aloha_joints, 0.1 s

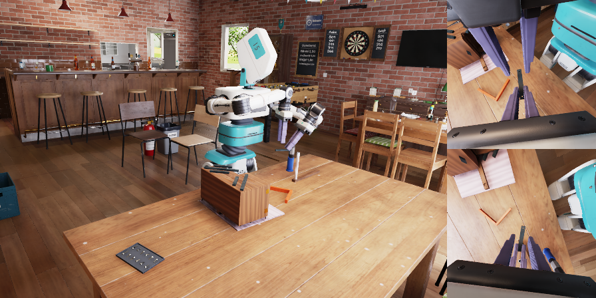R joints 99 17 -81 105 -79 99 -151, 371 -17 1017, 0 0 -100, -87 50 0, 35. L joints 65 29 -54 99 -80 95 126, 393 25 973, -29 -49 -82, -86 50 0, 13. Torso joints 352. Base. Camera 1383 -1339 1457, -71 64 -30, 66 75 4
[1.130, 0.508, -0.950, 1.725, -1.390, 1.659, 2.205, 0.10, 1.721, 0.301, -1.410, 1.836, -1.379, 1.728, -2.629, 0.28, 0.352, 0.000, 0.000, 0.000]

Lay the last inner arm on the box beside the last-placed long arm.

[1.130, 0.508, -0.950, 1.725, -1.390, 1.659, 2.204, 0.05, 1.704, 0.306, -1.423, 1.850, -1.398, 1.714, -2.625, 0.28, 0.352, 0.000, 0.000, 0.000]
